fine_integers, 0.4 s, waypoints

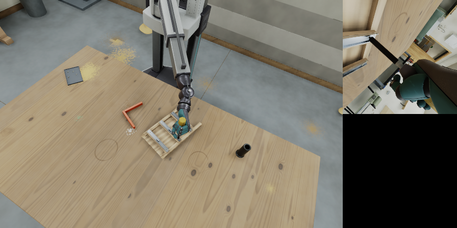R 752 473 144, 95 -30 -12, 27 94 -20, 0, tips 36 64 103, 19 31 74, 5 29 74, -8 26 68, -20 28 68. Base. Camera 1121 610 943, -50 -21 -84, -49 87 7
75245,47292,14365,890,17003,-3813,0,3567,6359,10295,1879,3148,7351,500,2877,7398,-785,2611,6835,-2003,2754,6757,0,0,0

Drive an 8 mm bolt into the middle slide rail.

75229,47286,14395,892,17058,-3804,0,3410,6567,10208,1931,3042,6557,596,2877,7399,-747,2704,5834,-1799,2756,5157,-1,-7,0
